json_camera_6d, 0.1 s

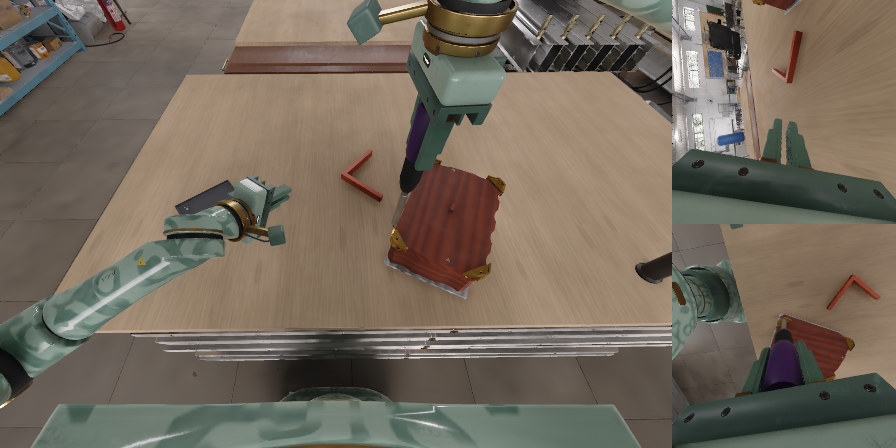R 108 -96 335, -1 55 83, -9 -83 55, 34. L -109 -63 539, 43 -40 81, -34 76 56, 8. Base. Head 0 56. Camera 536, 0 -56 -83
{"right": {"position": [0.108, -0.096, 0.335], "rotation": [-0.996, 0.072, -0.055, -0.090, -0.830, 0.550], "gripper": 0.034}, "left": {"position": [-0.109, -0.063, 0.539], "rotation": [0.836, 0.515, -0.192, -0.338, 0.757, 0.559], "gripper": 0.008}, "base": [0.000, 0.000, 0.000], "head": [0.001, 0.978]}

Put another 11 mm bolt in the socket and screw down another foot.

{"right": {"position": [0.113, -0.088, 0.338], "rotation": [-0.991, 0.115, -0.075, -0.137, -0.819, 0.558], "gripper": 0.024}, "left": {"position": [-0.137, -0.066, 0.546], "rotation": [0.907, 0.254, -0.336, -0.111, 0.914, 0.390], "gripper": 0.009}, "base": [0.000, 0.000, 0.000], "head": [0.003, 0.976]}
